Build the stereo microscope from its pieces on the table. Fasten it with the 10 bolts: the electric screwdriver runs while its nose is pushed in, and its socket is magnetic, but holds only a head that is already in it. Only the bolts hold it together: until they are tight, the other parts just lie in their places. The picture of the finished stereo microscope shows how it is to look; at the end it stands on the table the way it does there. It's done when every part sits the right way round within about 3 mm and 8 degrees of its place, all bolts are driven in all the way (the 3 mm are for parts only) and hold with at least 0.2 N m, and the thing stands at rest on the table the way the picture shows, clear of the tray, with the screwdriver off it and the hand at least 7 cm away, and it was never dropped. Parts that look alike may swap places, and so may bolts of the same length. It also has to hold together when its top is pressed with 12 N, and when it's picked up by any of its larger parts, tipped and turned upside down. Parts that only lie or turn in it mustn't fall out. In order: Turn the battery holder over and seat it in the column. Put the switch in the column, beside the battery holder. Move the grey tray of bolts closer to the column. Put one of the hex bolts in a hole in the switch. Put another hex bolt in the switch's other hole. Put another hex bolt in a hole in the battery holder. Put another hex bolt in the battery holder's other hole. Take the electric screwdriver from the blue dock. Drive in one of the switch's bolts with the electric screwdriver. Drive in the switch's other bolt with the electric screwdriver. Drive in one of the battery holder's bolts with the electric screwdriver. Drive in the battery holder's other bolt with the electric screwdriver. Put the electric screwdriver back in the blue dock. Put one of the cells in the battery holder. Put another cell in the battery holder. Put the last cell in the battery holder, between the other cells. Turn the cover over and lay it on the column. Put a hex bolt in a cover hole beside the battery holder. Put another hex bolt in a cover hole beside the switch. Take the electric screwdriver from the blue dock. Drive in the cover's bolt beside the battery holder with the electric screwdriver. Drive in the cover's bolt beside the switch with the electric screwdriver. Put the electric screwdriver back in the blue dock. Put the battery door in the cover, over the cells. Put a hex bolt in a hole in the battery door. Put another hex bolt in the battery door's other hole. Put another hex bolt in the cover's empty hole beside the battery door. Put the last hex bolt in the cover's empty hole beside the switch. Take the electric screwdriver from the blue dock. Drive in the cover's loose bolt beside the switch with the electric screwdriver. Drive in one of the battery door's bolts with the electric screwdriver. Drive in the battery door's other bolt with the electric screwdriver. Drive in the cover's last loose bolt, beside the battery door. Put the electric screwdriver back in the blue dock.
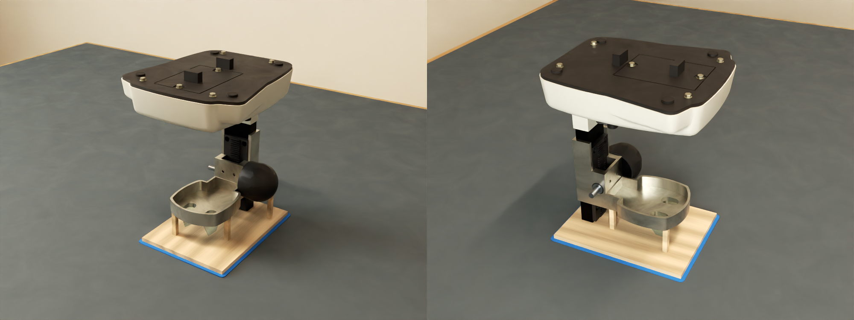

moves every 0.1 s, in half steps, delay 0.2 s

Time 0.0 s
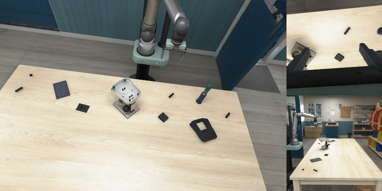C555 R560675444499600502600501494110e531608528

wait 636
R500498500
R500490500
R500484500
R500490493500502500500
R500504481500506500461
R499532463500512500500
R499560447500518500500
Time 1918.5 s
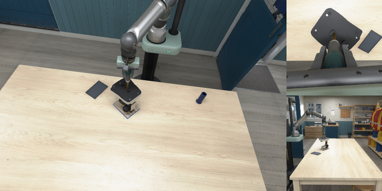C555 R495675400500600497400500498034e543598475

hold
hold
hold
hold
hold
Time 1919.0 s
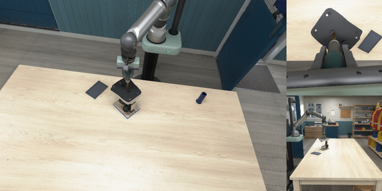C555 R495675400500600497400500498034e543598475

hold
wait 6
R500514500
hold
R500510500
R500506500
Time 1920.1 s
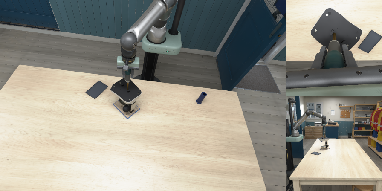C555 R495675400500600497400500498034e543598475

R500498500
R500490500
R498482504
R490470511
R479468524
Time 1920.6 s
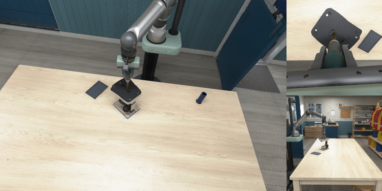C555 R495674400500600497400500498034e543597475

R465482539
R456494552
R455502553502500499500
R463508543
R478512525
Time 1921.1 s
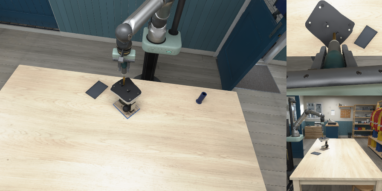C555 R487669408500600497400500498034e541593480

R491510512
R498506504
hold
hold
hold
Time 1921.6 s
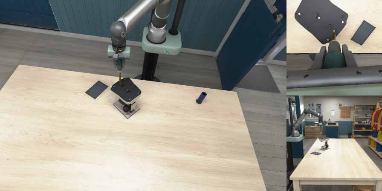C555 R482672414501600498400500498034e539592482

R502500499
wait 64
R499498498
R500498496
R500498493
R501498490
R502500492
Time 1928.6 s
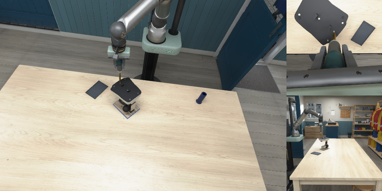C555 R482672413500600498400500498034e538592481

hold
R500500500
hold
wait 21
R500502500
R500508500e497508502
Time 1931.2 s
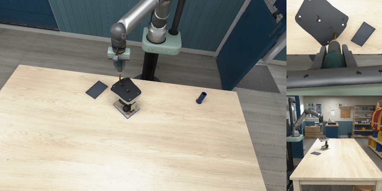C555 R482672412500600498400500498034e538593480

R500512500
R500512500e498514501
hold
hold
hold
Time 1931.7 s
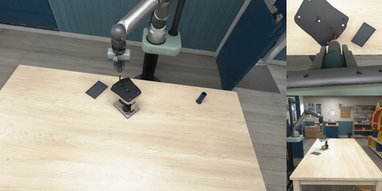C555 R482674412500600497400500498034e538595481

hold
hold
hold
hold
hold
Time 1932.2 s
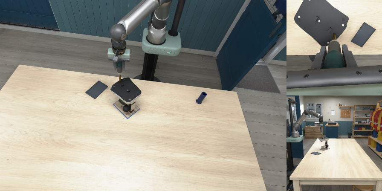C555 R482674412500600497400500498034e538595481

hold
hold
hold
hold
hold
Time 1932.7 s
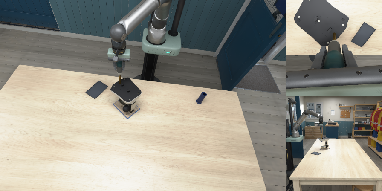C555 R482674412500600497400500498034e538595481

hold
hold
hold
hold
hold
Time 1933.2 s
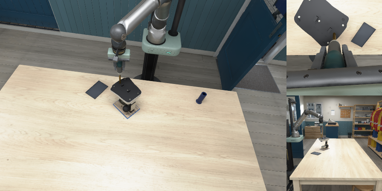C555 R482674412500600497400500498034e538595481

hold
hold
hold
hold
R500508500
